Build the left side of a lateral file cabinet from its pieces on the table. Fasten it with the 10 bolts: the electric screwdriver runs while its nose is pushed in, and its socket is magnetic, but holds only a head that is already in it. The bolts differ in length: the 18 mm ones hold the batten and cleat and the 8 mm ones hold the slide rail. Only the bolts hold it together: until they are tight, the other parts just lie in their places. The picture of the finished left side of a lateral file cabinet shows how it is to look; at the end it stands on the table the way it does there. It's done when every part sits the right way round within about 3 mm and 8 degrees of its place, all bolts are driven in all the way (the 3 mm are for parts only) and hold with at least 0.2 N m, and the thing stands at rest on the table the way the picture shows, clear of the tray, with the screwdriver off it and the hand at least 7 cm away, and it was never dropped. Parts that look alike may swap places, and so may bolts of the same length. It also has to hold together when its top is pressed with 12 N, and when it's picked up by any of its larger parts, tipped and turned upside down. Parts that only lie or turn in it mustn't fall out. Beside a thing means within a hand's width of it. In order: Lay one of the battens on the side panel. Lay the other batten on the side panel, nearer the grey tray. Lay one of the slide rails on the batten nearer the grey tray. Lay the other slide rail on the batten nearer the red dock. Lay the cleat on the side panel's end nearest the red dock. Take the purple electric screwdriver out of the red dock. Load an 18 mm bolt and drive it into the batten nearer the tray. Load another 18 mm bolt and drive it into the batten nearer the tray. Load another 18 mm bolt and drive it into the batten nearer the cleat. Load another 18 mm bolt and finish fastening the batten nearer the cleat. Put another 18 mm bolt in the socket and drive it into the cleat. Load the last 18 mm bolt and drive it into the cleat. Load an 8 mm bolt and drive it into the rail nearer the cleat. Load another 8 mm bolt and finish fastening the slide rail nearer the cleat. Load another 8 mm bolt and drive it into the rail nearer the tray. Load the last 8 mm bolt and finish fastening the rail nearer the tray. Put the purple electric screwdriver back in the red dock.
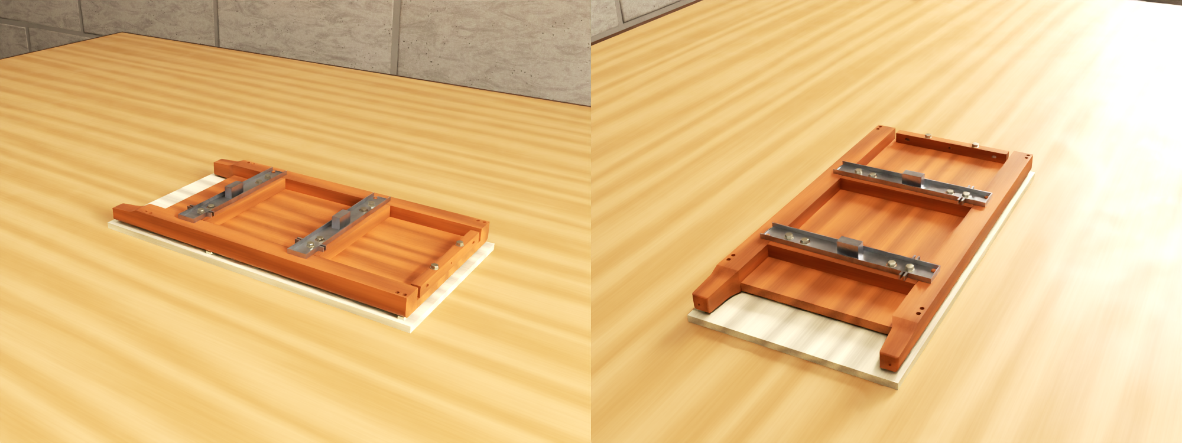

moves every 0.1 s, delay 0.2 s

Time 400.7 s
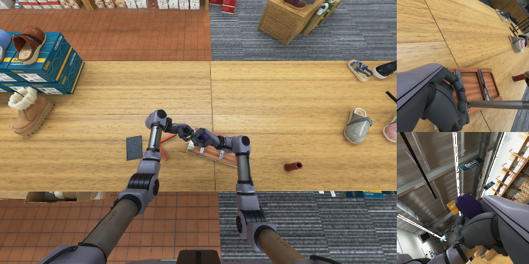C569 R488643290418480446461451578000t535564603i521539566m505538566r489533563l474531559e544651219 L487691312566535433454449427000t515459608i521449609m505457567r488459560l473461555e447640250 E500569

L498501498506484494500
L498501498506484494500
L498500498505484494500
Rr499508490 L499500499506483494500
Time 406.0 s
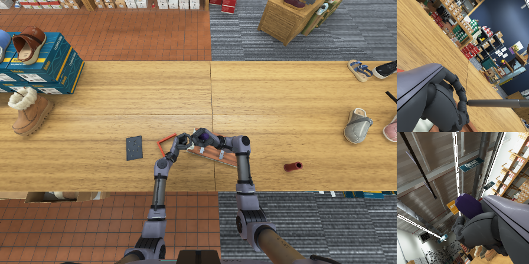C569 R489644289418480446461451578000t535564603i521539566m505538566r489533562l474531560e547653218 L489691311593514535537482409000t515459608i521449609m505457567r488459560l473461555e458652195 E500569

L500501501498507501500
L499500502497510503500t501498500i500505497
Rr499508491 L499498502497511504500
L500498502496512503500
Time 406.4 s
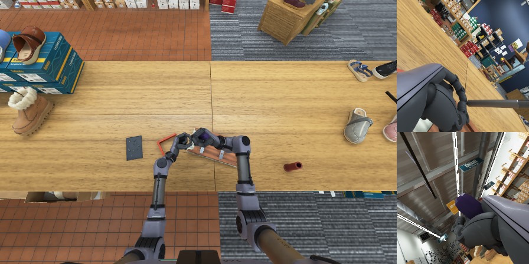C569 R488643290418480447461451578000t535564603i521539566m505538566r489533562l474531560e544651219 L488690312594514530533480408000t515459608i521449609m505457567r488459560l473461555e454652198 E500569

L500500502496512503500
L499500502497511504500
L500498501496512504500
L501498500496512503500
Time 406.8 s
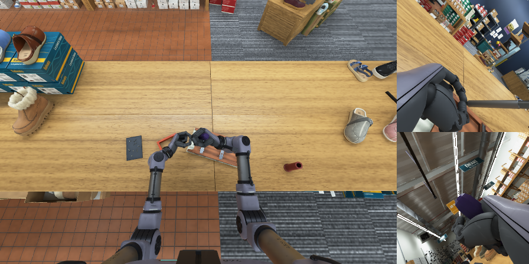C569 R488642290418480447461451578000t535564603i521539566m505538566r489533563l474531560e544651219 L488690312597520513517477404000t515459608i521450609m505457567r488459560l473461555e450652204 E500569

L500500502496512503500
L500500502496512503500t501498499
L500499502497511504500
L500498501497511504500
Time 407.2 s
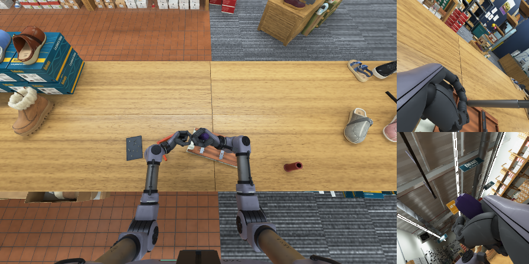C569 R489644289418480446461451578000t535564603i521539566m505538566r489533563l474531560e547653218 L489691311597525495502472404000t515459608i521449609m505457567r488459560l473461555e449654210 E500569

R500500500 L500500501496512503500
L500501501496512503500
L500499501497512504500
L500498501497512504500
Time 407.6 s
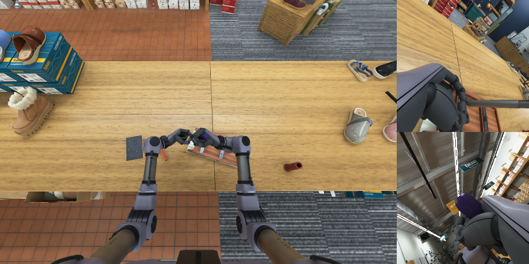C569 R488643290418480447461451578000t535564603i521539566m505538566r489533563l474531560e544651219 L488690312593529476487466407000t515459608i521450609m505457567r488459560l473461555e445651220 E500569

L500500502496511503500
L500500502496512503500
L501499502496512504500
L501498502496512504500
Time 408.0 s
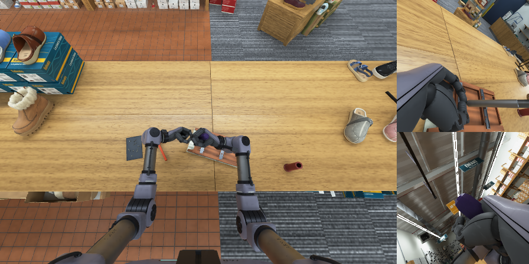C569 R489644289418480446461451578000t535564603i521539566m505538566r489533563l474531560e546653218 L489691310586532460473460412000t515459608i521450609m505457567r488459560l473461555e446650228 E500569

L501501501496512504500
L501501501497511503500
L501499501497511503500
L501499502497512504500
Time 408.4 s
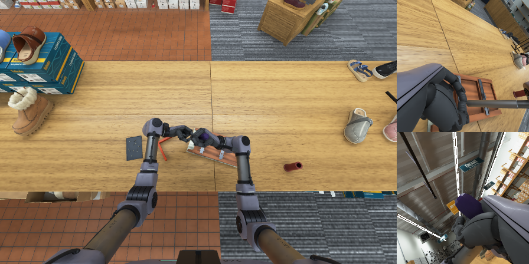C569 R489644289418480446461451578000t535564603i521539566m505538566r489533563l474531560e546653218 L489691310575533443460453421000t515459608i521450609m505457567r488459560l473461555e447646239 E500569

L501500503497512504500
L501501502496511503500
Rm500509492 L501500501496511503500
L501499500497510503500
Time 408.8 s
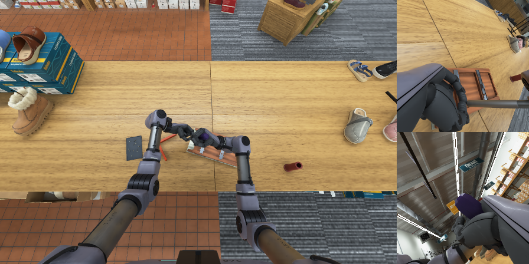C569 R489644289418480446461451578000t535564603i521539566m505538566r489533563l474531560e546653218 L489691310562533429450448431000t515459608i521450609m505457567r488459560l473461555e449640250 E500569

L501499501499505502500
L501501500
L500503500
hold
